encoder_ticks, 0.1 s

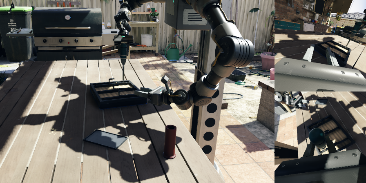R joints 76 46 -111 126 -20 -8 -118, 381 -78 223, 2 77 -64, 100 -3 0, 36. L joints -21 59 -55 101 45 32 -140, 312 323 131, 81 -58 -2, -58 -81 1, 40. Torso joints 846. Base. Camera 407 1458 543, -7 -94 -34, -100 7 2
2908,2571,784,3478,1823,1951,711,36,1807,2720,1417,3201,2557,2414,456,40,846,0,0,2048

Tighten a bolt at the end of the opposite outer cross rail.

2908,2572,785,3479,1823,1952,711,26,1807,2720,1417,3200,2557,2414,456,41,847,0,0,2048
